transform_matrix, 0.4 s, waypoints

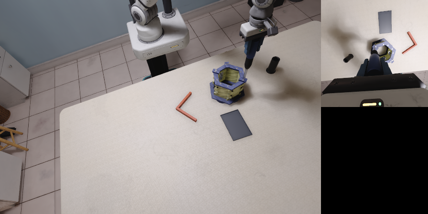R 539 358 323, 4 0 -100, 2 -100 0, 34. Base. Camera 1062 -42 937, -53 -2 -85, 23 96 -17
matrix: 0.999 0.016 0.039 0.539 0.016 -1.000 0.000 0.358 0.039 0.000 -0.999 0.323; gripper: 0.034
base: 0.000 0.000 0.000

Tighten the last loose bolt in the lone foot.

matrix: 0.999 0.016 0.039 0.540 0.016 -1.000 0.009 0.358 0.039 -0.009 -0.999 0.317; gripper: 0.020
base: 0.001 0.000 0.000
